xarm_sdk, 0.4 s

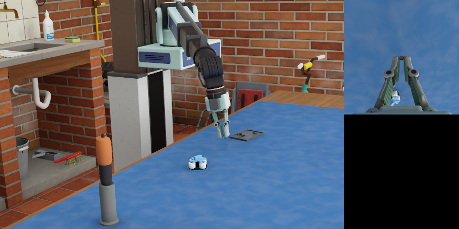R 560 -509 822, 17 3 -99, 96 24 17, 8. Base. Camera 1478 -2153 1379, -55 80 -25, 83 56 -4
arm.set_servo_cartesian([559.6, -508.6, 822.4, 170.2, 0.9, 104.0])
arm.set_gripper_position(73)
base.move(0.0, 0.0, 0.0)

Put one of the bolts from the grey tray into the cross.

arm.set_servo_cartesian([556.4, -621.4, 825.0, 175.2, -21.2, 84.3])
arm.set_gripper_position(0)
base.move(0.0, -0.1, 0.0)
